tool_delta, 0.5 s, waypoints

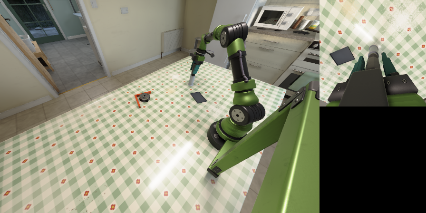R 267 414 785, -15 99 -2, -9 1 100, 52. Camera 547, 0 73 69, 100 0 0

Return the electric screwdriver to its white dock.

R510501420500499500500
